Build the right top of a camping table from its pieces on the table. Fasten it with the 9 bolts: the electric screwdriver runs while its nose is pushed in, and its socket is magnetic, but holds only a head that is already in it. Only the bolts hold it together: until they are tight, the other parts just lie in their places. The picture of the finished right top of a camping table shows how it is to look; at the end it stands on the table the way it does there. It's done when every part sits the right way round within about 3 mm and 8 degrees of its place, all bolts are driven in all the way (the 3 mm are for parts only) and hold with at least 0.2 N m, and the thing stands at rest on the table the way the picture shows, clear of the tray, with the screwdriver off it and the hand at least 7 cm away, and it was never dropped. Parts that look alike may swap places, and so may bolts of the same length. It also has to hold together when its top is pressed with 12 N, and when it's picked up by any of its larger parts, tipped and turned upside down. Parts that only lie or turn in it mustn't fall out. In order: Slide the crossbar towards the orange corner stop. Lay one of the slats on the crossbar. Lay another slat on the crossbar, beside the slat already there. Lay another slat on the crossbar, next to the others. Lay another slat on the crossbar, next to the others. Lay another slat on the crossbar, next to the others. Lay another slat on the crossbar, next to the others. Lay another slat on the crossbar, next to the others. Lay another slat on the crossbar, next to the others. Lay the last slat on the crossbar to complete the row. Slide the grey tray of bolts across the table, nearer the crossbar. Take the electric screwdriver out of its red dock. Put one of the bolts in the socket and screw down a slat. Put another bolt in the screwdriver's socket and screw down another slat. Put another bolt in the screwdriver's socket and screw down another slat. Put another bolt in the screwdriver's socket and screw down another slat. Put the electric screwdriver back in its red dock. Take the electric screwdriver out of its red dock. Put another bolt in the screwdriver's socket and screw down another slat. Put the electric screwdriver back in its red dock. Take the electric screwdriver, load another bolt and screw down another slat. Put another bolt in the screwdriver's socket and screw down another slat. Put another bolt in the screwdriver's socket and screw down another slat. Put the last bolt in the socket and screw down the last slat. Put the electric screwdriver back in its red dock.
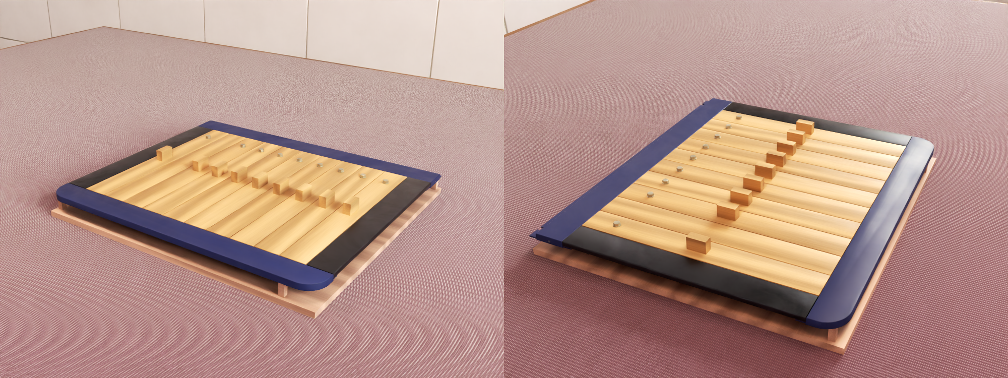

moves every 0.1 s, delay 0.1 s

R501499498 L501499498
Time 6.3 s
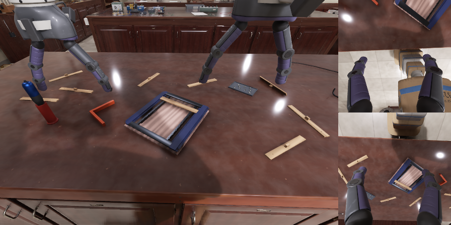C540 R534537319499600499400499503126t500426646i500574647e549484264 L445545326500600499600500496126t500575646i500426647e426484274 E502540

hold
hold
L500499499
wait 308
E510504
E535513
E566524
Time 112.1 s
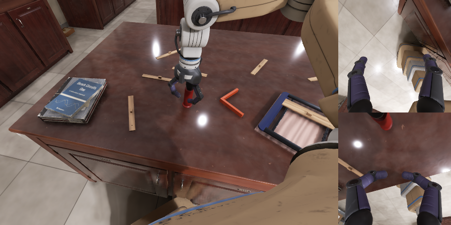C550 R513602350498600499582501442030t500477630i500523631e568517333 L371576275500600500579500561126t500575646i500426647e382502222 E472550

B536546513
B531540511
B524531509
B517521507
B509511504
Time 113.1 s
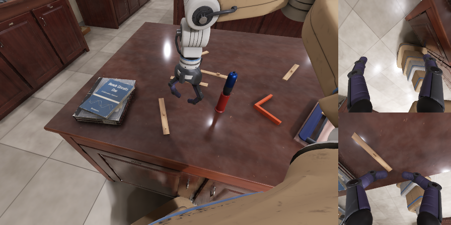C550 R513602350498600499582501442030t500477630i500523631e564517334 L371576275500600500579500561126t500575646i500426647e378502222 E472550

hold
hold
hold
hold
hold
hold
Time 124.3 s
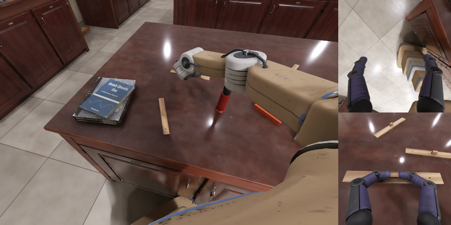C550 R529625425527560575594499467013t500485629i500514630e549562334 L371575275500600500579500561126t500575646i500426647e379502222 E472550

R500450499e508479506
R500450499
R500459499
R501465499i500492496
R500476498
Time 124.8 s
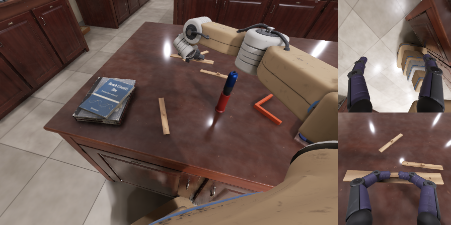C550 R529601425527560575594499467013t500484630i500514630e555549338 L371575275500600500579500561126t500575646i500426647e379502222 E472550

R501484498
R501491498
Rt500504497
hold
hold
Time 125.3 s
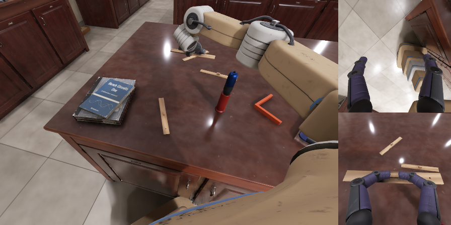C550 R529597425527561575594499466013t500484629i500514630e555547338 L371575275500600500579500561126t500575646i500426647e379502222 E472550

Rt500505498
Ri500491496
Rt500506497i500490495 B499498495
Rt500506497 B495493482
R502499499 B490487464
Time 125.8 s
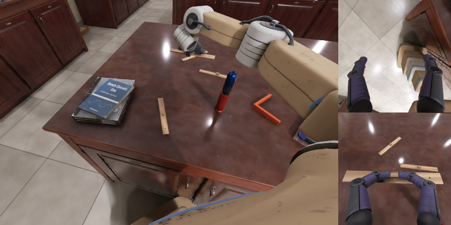C550 R529597425527561575594499466013t500484629i500514630e554547338 L371575275500600500579500561126t500575646i500426647e379502221 E472550

Ri500491496 B486481449
B484478440
Rt500506498 B485479441
B487482451
Rt500505498 B491488467
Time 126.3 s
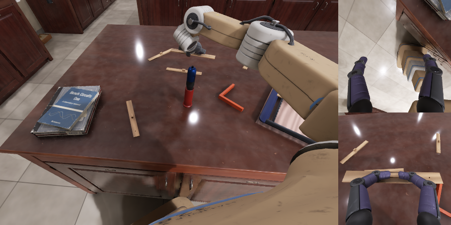C550 R529597425527561575594499466013t500485630i500514630e551547339 L371575275500600500579500561126t500575646i500426647e377502219 E472550

Ri500492496 B496493483
B497493483
Rt500504498 B495487469
B492480453
Ri500493497 B490476445
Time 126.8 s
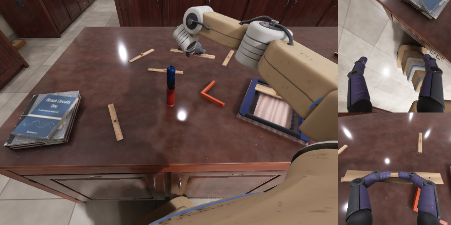C550 R529597425528560575594499466013t500484630i500514630e556547338 L372576275501600500579500561126t500575646i500426647e380502222 E472550

B489476443
B491479450
B494484462
B497492481
hold
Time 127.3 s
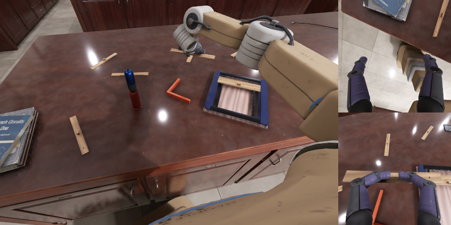C550 R528597425527561575594500466013t500484630i500514631e552547338 L371575275500600500579500561126t500575646i500426647e377502220 E472550

hold
hold
hold
hold
hold
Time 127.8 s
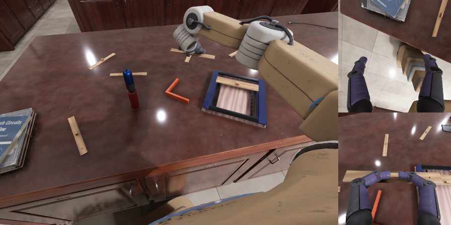C550 R529597425527561575594499466013t500484630i500514631e554547338 L371575275500600500579500561126t500575646i500426647e379502222 E472550

hold
hold
hold
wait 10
R503499497
R507501496
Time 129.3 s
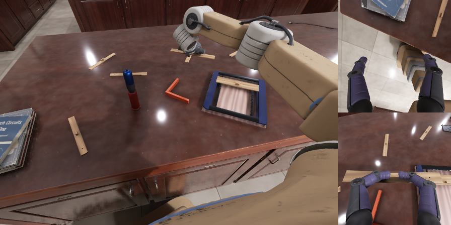C550 R529597425527561575594499466013t500484630i500514631e554547338 L371575275500600500579500561126t500575646i500426647e379502222 E472550

R514504494
R522507491
R530509488500501499500
R535511486
R540514484
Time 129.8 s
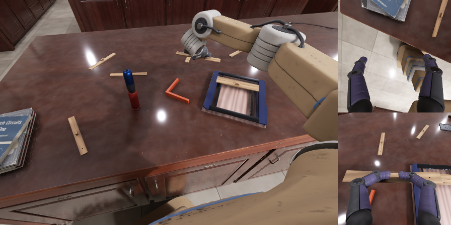C550 R537600422528560575594499466013t500484630i500514631e564549338 L371575275500600500579500561126t500575646i500426647e379502222 E472550

R544516483500501499500
R545516482
R546516482499501499500
R546516482
R545516482500501499500
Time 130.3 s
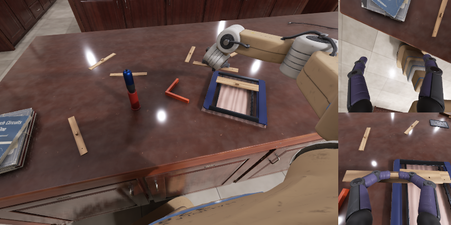C550 R561610412530560574594497465013t500484630i500514631e590553331 L371575275500600500579500561126t500575646i500426647e378502222 E472550

R544516482500501499500
R544516482
R540517484500501500500
R533520486
R523520490
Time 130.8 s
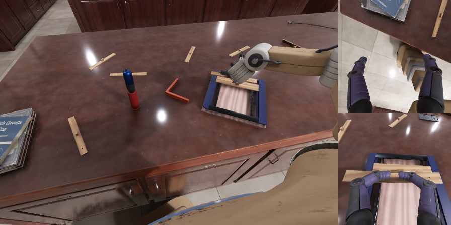C550 R582618405532560574593496463013t500484630i500514631e604553323 L371575275500600500579500561126t500575646i500426647e378502222 E472550

R515519493500500499500
R508517495
R502515497500500500500
R500510498
R499506499
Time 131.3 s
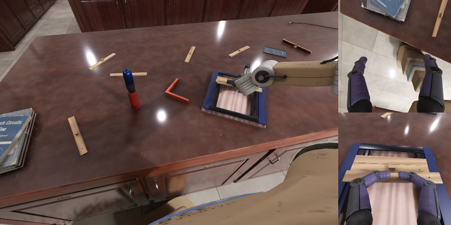C550 R589630402533560573593495462013t500484630i500514631e607555320 L371575275500600500579500561126t500575646i500426647e378502222 E472550

R500502499
hold
hold
hold
hold
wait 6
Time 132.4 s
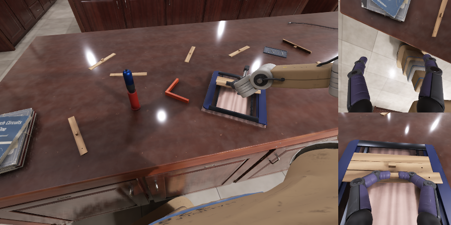C550 R589631402533560573593495463013t500484630i500514631e607556320 L371575275500600500579500561126t500575646i500426647e378502222 E472550

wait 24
R499499499
R499500500
R499501500
R498501500
R497501500
R497500500
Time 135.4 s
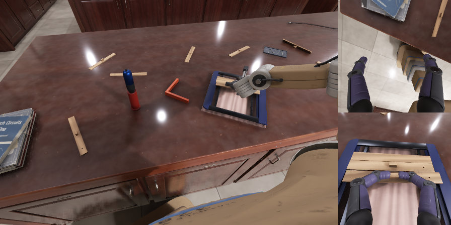C550 R589632402533560573593495463013t500484630i500514631e606556321 L371575275500600500579500561126t500575646i500426647e378502222 E472550

R497499500
R498499500
R499500500501500501500
R499500499501500502500i500493496
R500499499
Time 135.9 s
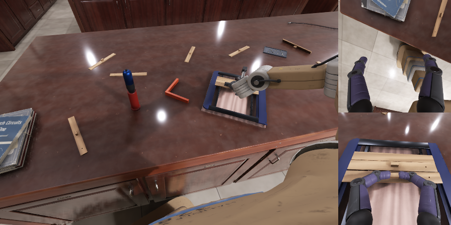C550 R588633403532560574593496463013t500485630i500514631e605557321 L371575275500600500579500561126t500575646i500426647e378502222 E472550

R500499500500500501500
Ri500492496
R500499500
Rt500504498i500491495
hold
hold
Ri500490495
Rt500505498
hold
hold
hold
hold
hold
hold
Rt500504498
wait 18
R500498499500501500500
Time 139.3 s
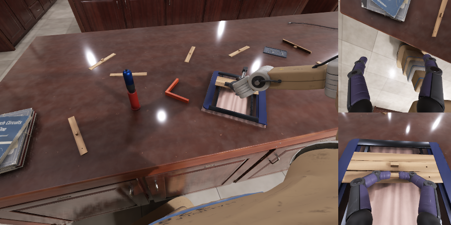C550 R588634403531560574593498463013t500485629i500514630e605557321 L371575275500600500579500561126t500575646i500426647e378502222 E472550

hold
R500498499501502500500
hold
hold
hold
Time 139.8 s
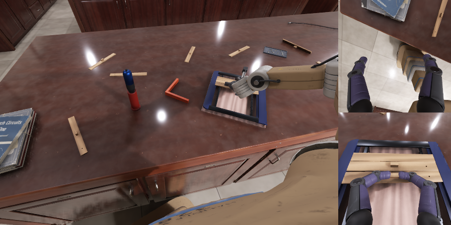C550 R588634403533560573592498461013t500485629i500514630e605557321 L371575275500600500579500561126t500575646i500426647e378502222 E472550

hold
hold
hold
hold
hold
Ri500491495
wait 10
R500498499
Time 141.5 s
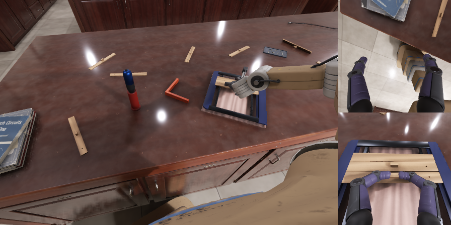C550 R588633403533560573592498461013t500485629i500514630e605557321 L371575275500600500579500561126t500575646i500426647e378502222 E472550

Rt500505498
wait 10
R500498499500501500500
hold
R500498499500501500500
R500498499500501500500
R500498499500501500500
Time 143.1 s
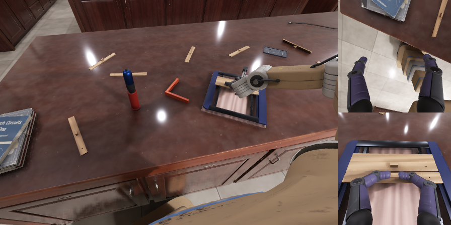C550 R588633403533560573591498460013t500485630i500514630e604557321 L371575275500600500579500561126t500575646i500426647e378502222 E472550

hold
hold
hold
hold
hold
hold
hold
hold
hold
hold
Ri500491496
hold
hold
hold
hold
Rt500504498
Ri500492496
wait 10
Ri500493496
Rt500502500i500497499
Rt500499500i500501500
Rt500497500i500503500
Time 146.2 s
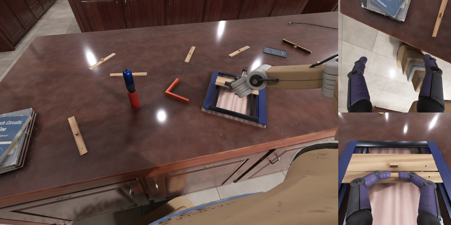C550 R588633403534560573591498459013t500484630i500514631e604558322 L371575275500600500579500561126t500575646i500426647e378502222 E472550

Rt500495500i500504500
Rt500492500i500508499
Rt500495500i500506500
hold
hold
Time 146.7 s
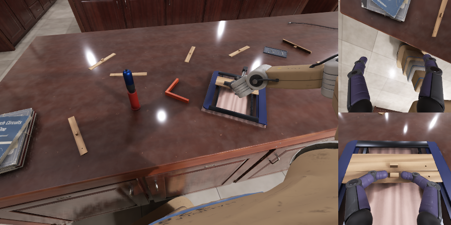C550 R588633403534560573591498459029t500477630i500522630e604558322 L371575275500600500579500561126t500575646i500426647e378502222 E472550

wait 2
R500496499
R500494499
R499486499
R499478498
R500476498
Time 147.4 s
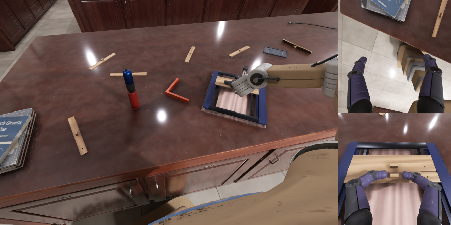C550 R588630403534560573591498459030t500476630i500523631e605556321 L371575275500600500579500561126t500575646i500426647e378502222 E472550

R500480499
R500487499
hold
hold
hold
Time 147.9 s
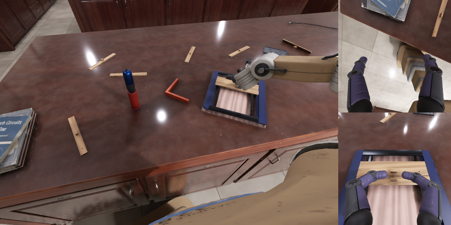C550 R588623403534560573591498459030t500476630i500523631e607554320 L371575275500600500579500561126t500575646i500426647e378502222 E472550

hold
hold
R500498499
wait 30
B499496501
B496488502
B493478504
B490468505
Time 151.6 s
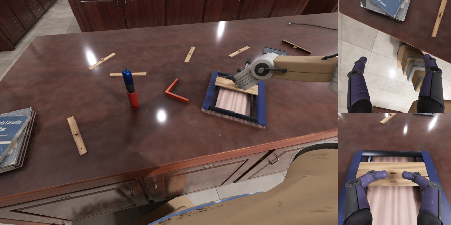C550 R589623403534560573591498459030t500476630i500523631e609554321 L371575275501600500579500561126t500575646i500426647e381502222 E472550

B488459507
B486454508
B484447509
B483443510
B482441510
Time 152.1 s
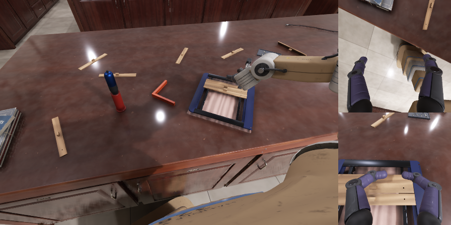C550 R589623403534560573591498459030t500476630i500523631e607554321 L371575275500600500579500561126t500575646i500426647e379502222 E472550

B482439510
B482442510
B483444509
B484448509
B486453508
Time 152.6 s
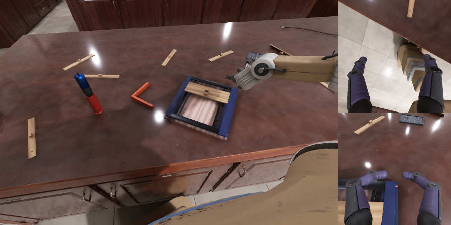C550 R588624403534560572591498459030t500476630i500523631e606554321 L371575275500600500579500561126t500575646i500426647e378502222 E472550

B488462506
B491470505
B494481503
B497489502
B498494501
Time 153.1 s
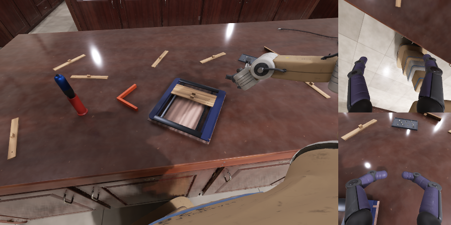C550 R587624403534560573591498459030t500476630i500523631e605554321 L370575275500600500579500561126t500575646i500426647e377502222 E472550

B496490502
B493482503
B489473505
B486465507
B482457508
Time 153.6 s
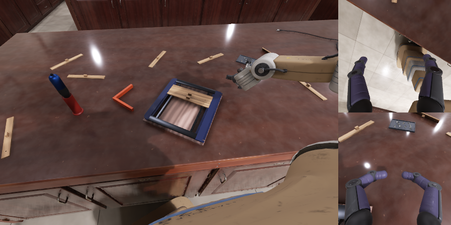C550 R589623403534560573591498459030t500476630i500523631e608554320 L371575275500600500579500561126t500575646i500426647e379502222 E472550

B480453509
B479447510
B478445510
B477442510
B477444510
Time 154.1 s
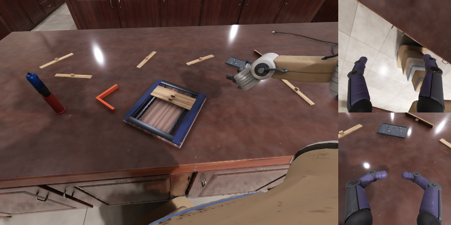C550 R588624403534560572591498459030t500476630i500523631e609554321 L371575275500600500579500561126t500575646i500426647e381502222 E472550

B477445510
B480450509
B482454508
B484461507
B487469506
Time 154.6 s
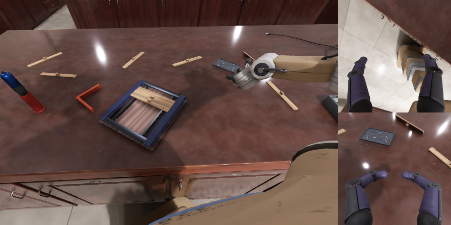C550 R588624403534560572591498459030t500476630i500523631e607554321 L371575275500600500579500561126t500575646i500426647e379502222 E472550

B490476504
B494485502
B497494501
B497494501
B494487503
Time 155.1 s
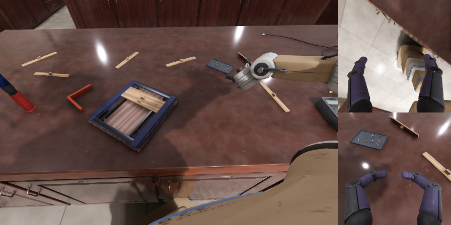C550 R588624403534560573591498459030t500476630i500523631e605554321 L370575275500600500579500561126t500575646i500426647e377502222 E472550

B489478505
B485470506
B481463507
B478456508
B476452509
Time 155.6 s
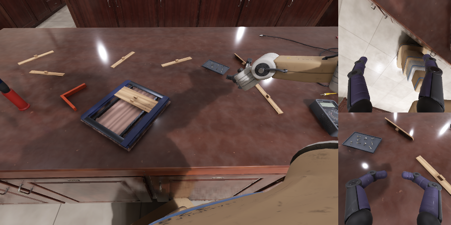C550 R589623403534560573591498459030t500476630i500523631e610554321 L371575275500600500579500561126t500575646i500426647e381502221 E472550

B474448510
B472445510
B472445510
B472445510
B474448510
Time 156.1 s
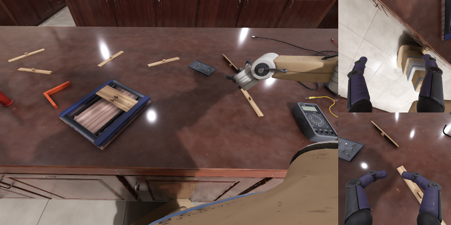C550 R588623403534560573591498459030t500476630i500523631e609554321 L371575275500600500579500561126t500575646i500426647e382502222 E472550

B477453509
B479458508
B482464506
B485472505
B490481504
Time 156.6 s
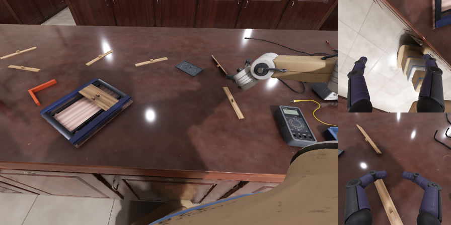C550 R588624403534560573591498459030t500476630i500523631e606554321 L371575275500600500579500561126t500575646i500426647e378502222 E472550

B495489502
hold
hold
hold
hold
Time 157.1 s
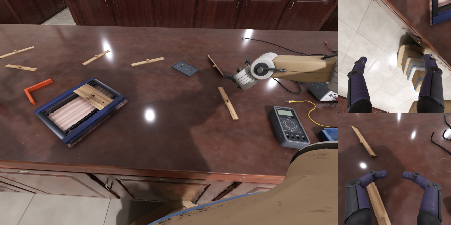C550 R588623403534560573591498459030t500476630i500523631e606554321 L370575275500600500579500561126t500575646i500426647e378502222 E472550

hold
hold
hold
hold
hold
hold
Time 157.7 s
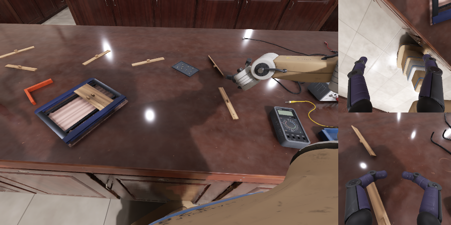C550 R588624403534560573591498459030t500476630i500523631e607554320 L371575275500600500579500561126t500575646i500426647e378502222 E472550

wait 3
R499498499500500501500
R498499498498501503500
R495500496495502506500
R492500494492504510500
R490501492489507514500
R489502488485511517500
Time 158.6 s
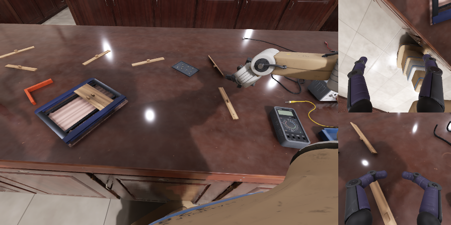C550 R586624402531567568590503456030t500476630i500523631e606553321 L371575275500600500579500561126t500575646i500426647e378502222 E472550

R487503485483515519500
R489504482481520520500
R490505480480524521500
R491505479480527519500
R491504480481529516500e471494517
